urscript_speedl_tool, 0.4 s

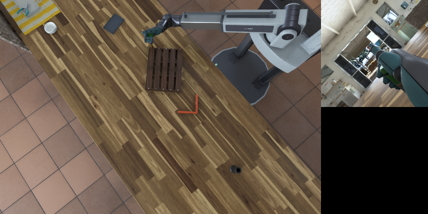R -89 1213 663, -6 -8 -100, -99 -14 7, 0, tips 66 95 79, 22 38 77, 5 34 75, -11 34 74, -28 38 74. Base. Camera 1434, -2 98 21, 100 2 0

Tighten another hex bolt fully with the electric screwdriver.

speedl(in_tool([0.000, 0.000, 0.000, 0.00, 0.00, 0.00]), a=5)
rq_move(255)
set_thumb([0.000, 0.000, 0.000])
set_index([0.000, 0.000, 0.000])
set_middle([0.000, 0.000, 0.000])
set_ring([0.000, 0.000, 0.000])
set_little([0.000, 0.000, 0.000])
set_base([0.000, 0.000, 0.000])
